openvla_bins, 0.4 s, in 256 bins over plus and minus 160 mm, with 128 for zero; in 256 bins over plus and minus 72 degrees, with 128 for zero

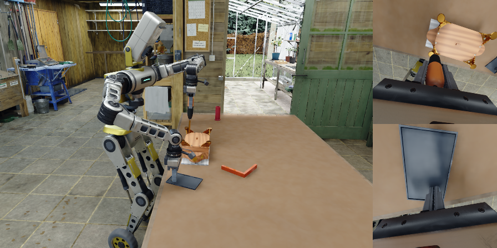R -54 255 1201, 0 95 32, -10 32 -94, 2. L 26 -109 1505, -3 92 39, -7 39 -92, 34. Base. Camera 646, 0 -95 -32

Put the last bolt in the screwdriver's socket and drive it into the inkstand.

128 128 128 128 128 128 0 128 129 129 128 128 128 55 128 128 128
